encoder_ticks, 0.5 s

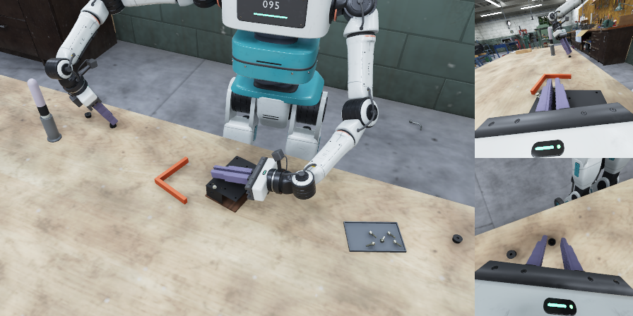R joints 64 79 -86 75 -76 90 -150, 309 -516 42, -34 25 -90, 60 80 0, 36. L joints 36 14 -41 58 -66 71 -95, 487 -61 75, -10 -98 -19, -99 10 0, 8. Torso joints 359. Base. Camera 1271 244 918, -70 -22 -68, -29 96 -1
2771,2944,1074,2900,1182,3066,338,36,2458,2206,1582,2708,1295,2852,965,8,359,0,0,2048

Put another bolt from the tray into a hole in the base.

2771,2943,1074,2899,1182,3067,338,36,2461,2201,1582,2691,1296,2856,954,23,359,0,0,2048
